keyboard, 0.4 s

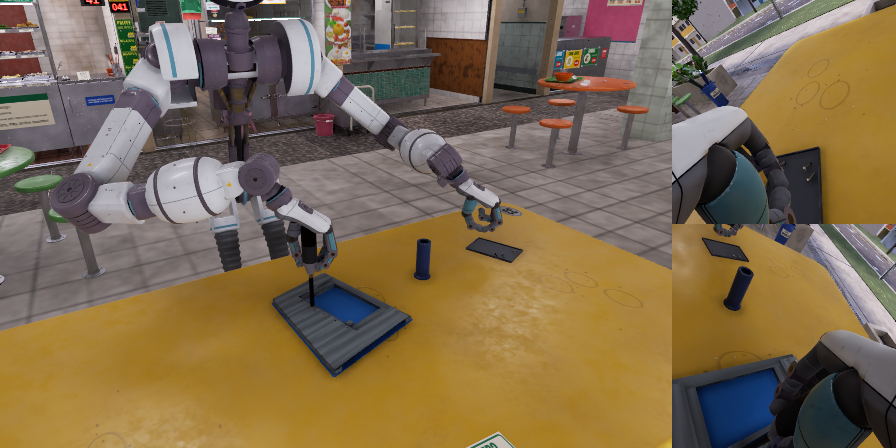R -74 549 988, -5 100 -1, 99 5 -10, 23, tips 20 31 152, 33 72 153, 8 77 154. L 440 632 1299, 7 100 -6, -95 8 30, 0, tips 25 -50 133, 28 -66 135, 9 -55 81. Base. Camera 1458, -1 42 91, 100 3 0

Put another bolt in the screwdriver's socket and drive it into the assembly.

R> x15 L> a22 r18 s5 i1 e16
